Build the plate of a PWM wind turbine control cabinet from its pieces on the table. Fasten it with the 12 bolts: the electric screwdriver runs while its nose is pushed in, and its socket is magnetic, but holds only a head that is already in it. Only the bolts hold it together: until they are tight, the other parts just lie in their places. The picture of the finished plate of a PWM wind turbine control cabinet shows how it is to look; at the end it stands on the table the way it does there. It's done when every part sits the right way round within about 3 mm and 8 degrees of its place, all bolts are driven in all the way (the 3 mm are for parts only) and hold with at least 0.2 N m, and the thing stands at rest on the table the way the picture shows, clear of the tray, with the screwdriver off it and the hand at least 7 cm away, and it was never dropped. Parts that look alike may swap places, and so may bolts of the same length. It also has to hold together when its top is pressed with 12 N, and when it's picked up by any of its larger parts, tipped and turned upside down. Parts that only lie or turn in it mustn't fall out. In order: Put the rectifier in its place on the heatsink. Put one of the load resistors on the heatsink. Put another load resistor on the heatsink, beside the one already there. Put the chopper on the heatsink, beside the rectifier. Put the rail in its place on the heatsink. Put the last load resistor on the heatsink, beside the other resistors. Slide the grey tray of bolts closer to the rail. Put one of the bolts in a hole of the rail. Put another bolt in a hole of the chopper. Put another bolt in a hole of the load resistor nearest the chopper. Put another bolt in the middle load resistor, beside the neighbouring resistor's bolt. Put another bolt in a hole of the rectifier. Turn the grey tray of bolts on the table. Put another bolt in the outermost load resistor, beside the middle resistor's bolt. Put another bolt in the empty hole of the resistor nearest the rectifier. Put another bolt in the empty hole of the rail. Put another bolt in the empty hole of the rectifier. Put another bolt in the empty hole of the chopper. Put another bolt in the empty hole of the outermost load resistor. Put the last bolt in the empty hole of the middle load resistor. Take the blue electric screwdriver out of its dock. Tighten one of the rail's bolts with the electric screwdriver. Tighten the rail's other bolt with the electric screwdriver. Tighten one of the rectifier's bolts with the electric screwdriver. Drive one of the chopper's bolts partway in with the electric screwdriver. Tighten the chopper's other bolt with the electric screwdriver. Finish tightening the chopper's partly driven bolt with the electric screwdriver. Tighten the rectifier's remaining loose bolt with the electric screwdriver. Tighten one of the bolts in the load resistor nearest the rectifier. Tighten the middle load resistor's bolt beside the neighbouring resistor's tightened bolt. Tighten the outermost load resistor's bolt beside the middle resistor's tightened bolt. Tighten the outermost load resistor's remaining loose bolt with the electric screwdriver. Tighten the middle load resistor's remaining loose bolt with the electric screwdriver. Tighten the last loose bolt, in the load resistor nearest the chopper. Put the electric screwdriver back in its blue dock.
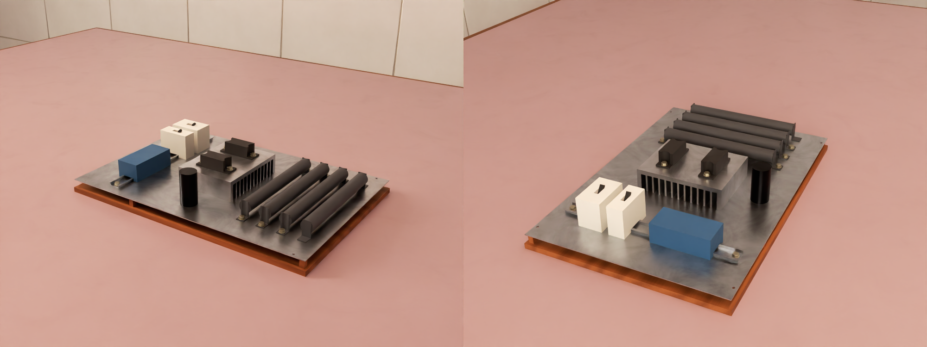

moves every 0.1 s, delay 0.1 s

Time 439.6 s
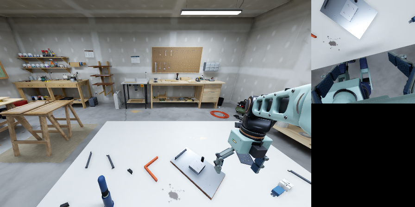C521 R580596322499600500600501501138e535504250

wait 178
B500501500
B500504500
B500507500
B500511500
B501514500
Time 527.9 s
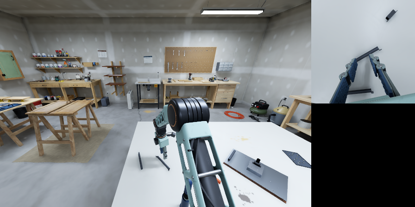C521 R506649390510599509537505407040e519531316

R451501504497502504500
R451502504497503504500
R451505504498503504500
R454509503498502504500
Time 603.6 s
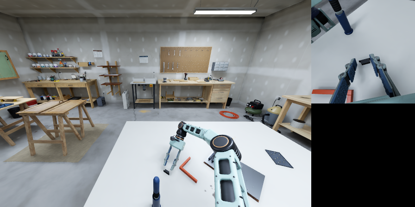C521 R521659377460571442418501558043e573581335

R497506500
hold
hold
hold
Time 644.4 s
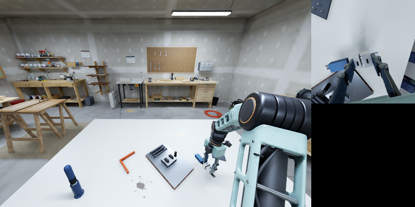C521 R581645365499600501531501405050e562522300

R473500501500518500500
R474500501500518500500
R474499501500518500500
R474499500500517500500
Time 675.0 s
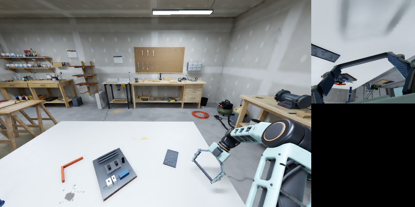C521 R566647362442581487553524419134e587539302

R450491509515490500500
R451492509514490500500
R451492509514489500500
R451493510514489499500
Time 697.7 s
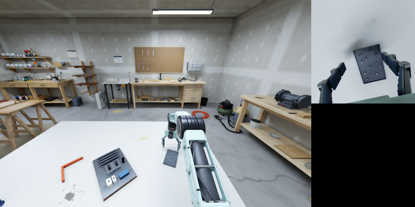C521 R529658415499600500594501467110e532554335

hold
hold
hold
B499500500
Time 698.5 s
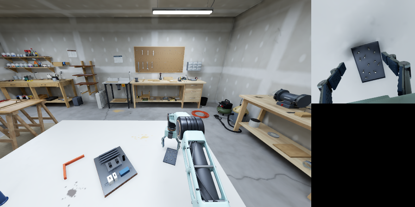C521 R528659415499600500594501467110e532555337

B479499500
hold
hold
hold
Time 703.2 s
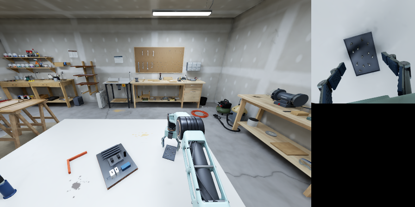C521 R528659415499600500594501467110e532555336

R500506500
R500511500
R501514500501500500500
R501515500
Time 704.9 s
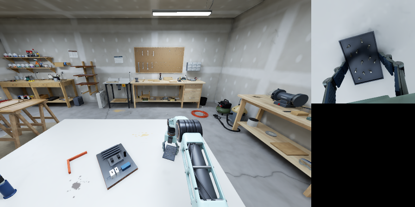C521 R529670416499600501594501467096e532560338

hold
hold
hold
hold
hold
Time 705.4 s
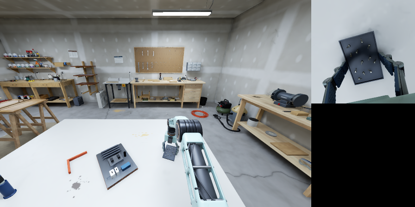C521 R529670416499600501594501467096e532560338

hold
hold
R500500500
R500498500
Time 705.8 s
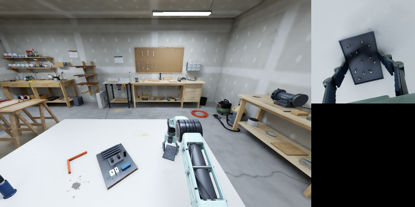C521 R529670416499600501594501467096e532560338

R500497500
R500495500
R500494500
R500493500
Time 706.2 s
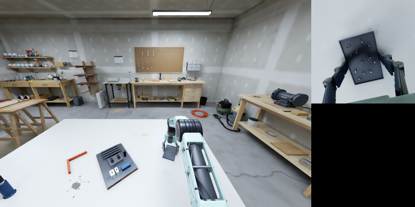C521 R529669415499600500594501467096e532560337

R499492498
R498491494500501500500
R496493489500502500500
R495495486
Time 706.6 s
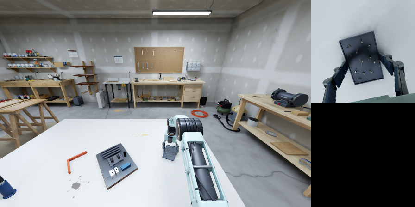C521 R528668413499600500594501466096e531558336

R494497481500502500500
R492496477500502500500
R490496472500503500500
R489496469499503500500
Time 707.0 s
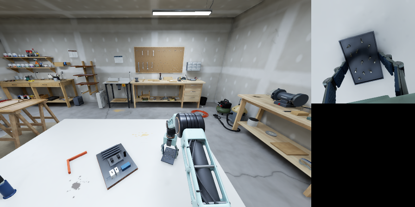C521 R525668404499600501593501463096e530550332

R488497466499503500500
R487497465499504500500
R488496464499504500500
R488496464499504500500
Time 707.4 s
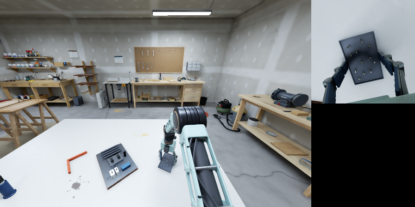C521 R520668389499600501591501458096e526540326

R488497464500503500500
R487497463499503500500
R488496464499504500500
R488496464499504500500
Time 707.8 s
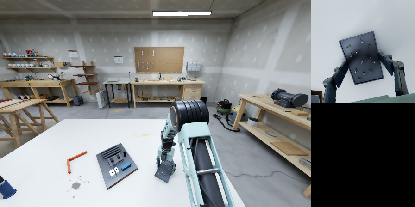C521 R515667373499600501588501453096e523532318

R488497463499504500500
R488497464499503500500
R489497467499503500500
R490498471499503500500
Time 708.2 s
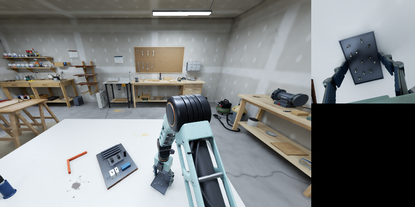C521 R510667358499600501585501448096e519526311

R491498474500503500500
R493498477500502500500
R494497483499501500500
R495497487499501500500
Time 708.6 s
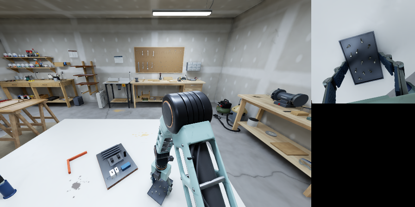C521 R506668347499600501583501444096e516522305

R496497491
R498497494
R500498498
R500499500
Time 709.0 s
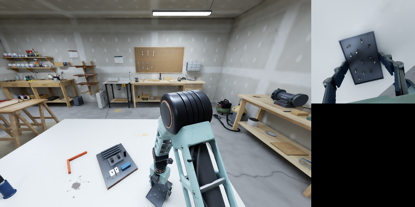C521 R505667343499600501583501444096e515521303

R500500500
hold
R500499500
R500499500
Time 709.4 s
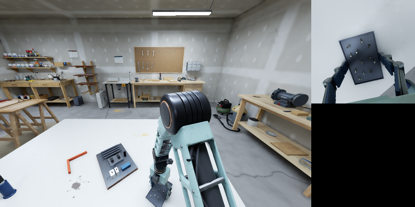C521 R505668343499600501583501444096e515522304

R500499500
R500499500
R500499500
R500499499500501500500
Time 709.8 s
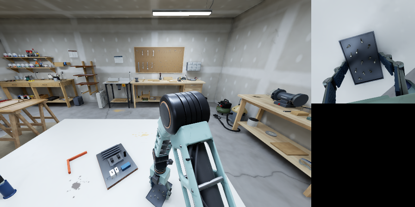C521 R505669343499600501583501444096e515522305

hold
R500501499500500500514
hold
hold
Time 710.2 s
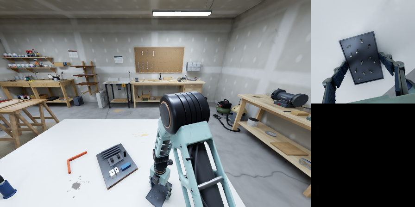C521 R505670344499600501582501443102e515522305

hold
hold
hold
hold
R500500500
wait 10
R500499500
R500498500
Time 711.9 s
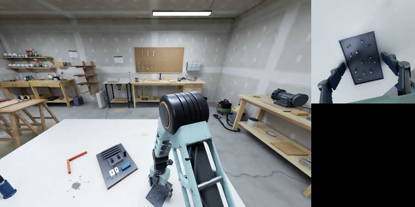C521 R505670343499600501582501443110e515522305

R500495500
R500493500
R500491500500500501500
R501488500500501502460
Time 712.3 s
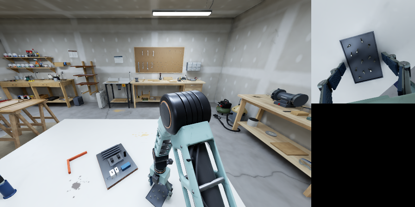C521 R505668343499600501582501443110e515521304

R501486500498502504460
R501485500497503506460
R503484500496505509460
R504483500495507512460
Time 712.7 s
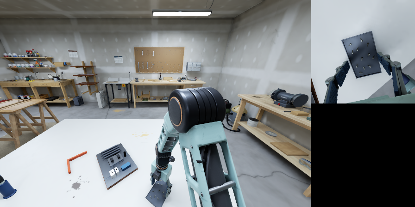C521 R505662343494600499581504441081e521518301

R504483500493508514461
R503483500493507515500
R503484500492507515500
R504485500492508515500
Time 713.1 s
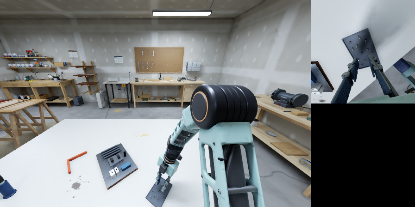C521 R507654343474596491572514432027e534516300

R504488500491508515500
R504491500491507514500
R504495499491507514500
R504497499491506514500
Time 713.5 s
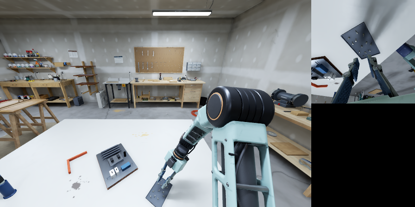C521 R509649343452586483560518422028e544519303

R504500500490506514500
R504502500489506514500
R504505500489506514500
R504507500489506514500
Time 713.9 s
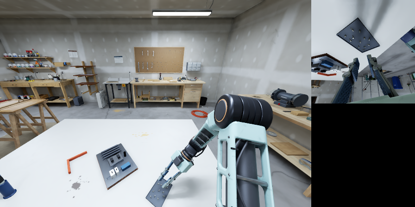C521 R511648343433571477548517414028e554527311

R504511500489505513500
R504514500488504513500
R504517500488504513500
R504518500489504512500
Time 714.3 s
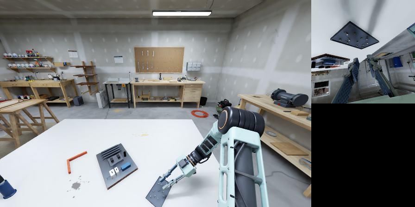C521 R513654344418548471538508408028e567546323

R503517499491503510500
R503515500493502507500
R502512500495501505500
R500509500
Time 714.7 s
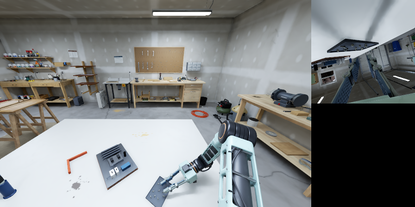C521 R514660343411534469534501406028e572558328

R500504500499501501500
R500501500500501500500
hold
hold
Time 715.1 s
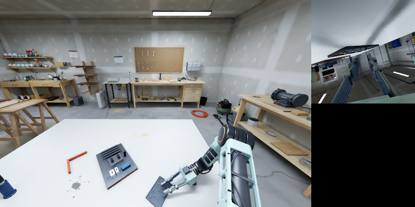C521 R514662343410530469533500406028e573562329

hold
hold
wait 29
R500500500500500500491
R500501500
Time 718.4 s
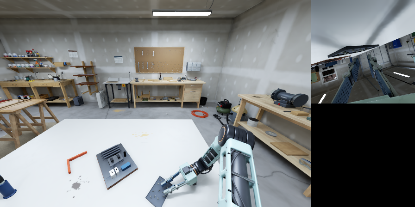C521 R514662343410531469533500405026e573562329

R500503500500500500484
R500505500499501500500
R500507500
R500508499
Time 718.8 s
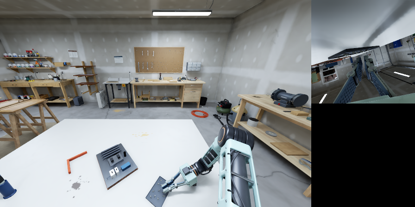C521 R514664343410530469532499405010e573563329

R500509499
R500508500
R500507500
R500505500
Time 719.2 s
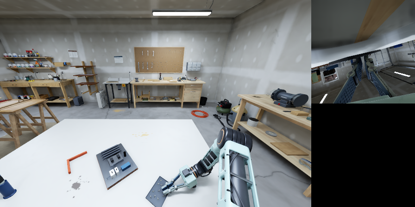C521 R514668343410530469532499405010e574567330

R500503500
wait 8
R500502500500500499500
R500500501
R500499501499500498500
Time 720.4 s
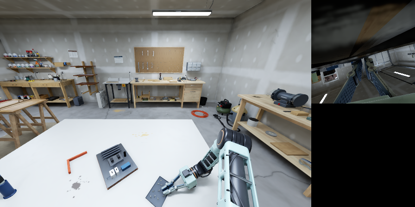C521 R514669343410530469532499405010e574567331

R500500501
R500501500
hold
hold
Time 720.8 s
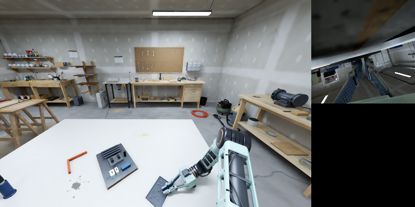C521 R514669344410531469532498405010e573567331

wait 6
R500501500500500500490
hold
hold
hold
hold
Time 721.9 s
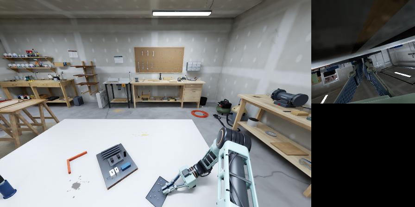C521 R514669344410531469532498405005e573567331

hold
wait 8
R501499500
R501498500
R500495500
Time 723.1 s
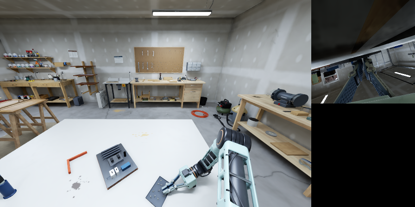C521 R515668344410531469532498405005e573567330

R499493500
R497490500501500499500
R492486500502500498500
R486481501503499496500
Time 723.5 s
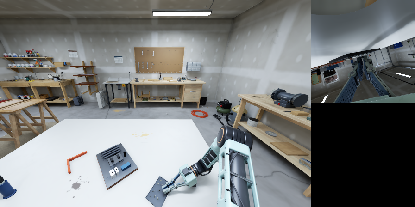C521 R514665343410532469532498405005e573564330

R480477503504498493500
R472475505506498490500
R466477505507498489500
R461482505509498488500
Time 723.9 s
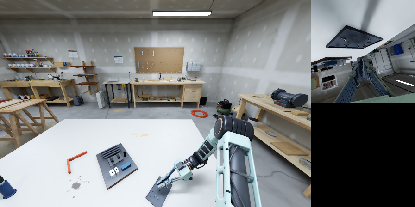C521 R503654345416546471534502406005e560544324

R458487506509498486500
R456492506509498485500
R456496506509497485500
R456498507510497485500
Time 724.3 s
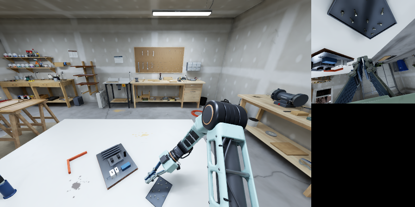C521 R484649347429566476538507408005e542530317

R455499507510497485500
R454500506509496485500
R455500506509496485500
R455500507509496484500
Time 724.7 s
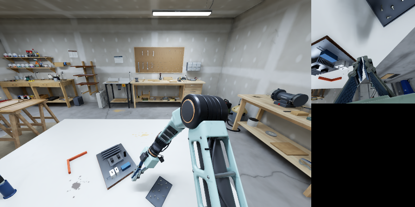C521 R466649349445582481545510411005e528526312

R454500506509496484500
R454501506508496484500
R455501506508496484500
R455502507508495484500
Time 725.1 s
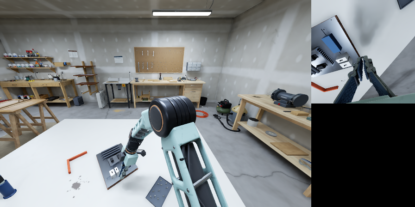C521 R446649352467594490553509416005e506526306

R457505506507495485500
R461509505507496485500
R467512504506497487500
R474514503504497491500
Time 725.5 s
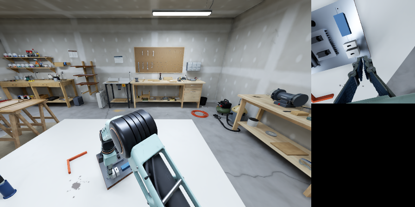C521 R425652354494600500561504421005e479540300

R484513503503498495500
R491510501502499497500
R497505500
hold
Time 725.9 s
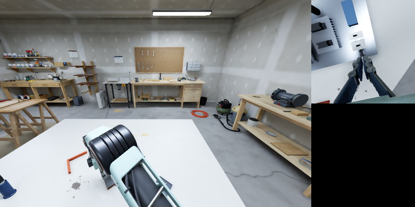C521 R418656355502600503564502423005e473546300

hold
R500500500
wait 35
R500501500
R501503501
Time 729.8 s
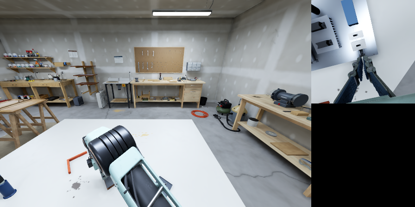C521 R418657355501600503564502423005e473546300

R501506501
R502508501
R502509501500500499500
R502508502
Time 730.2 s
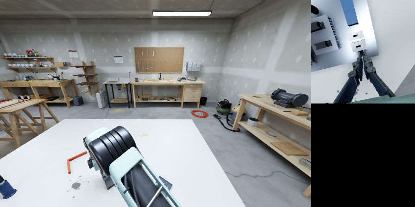C521 R419659355501600503564502423005e472547301

R501506501
R500503501
hold
hold
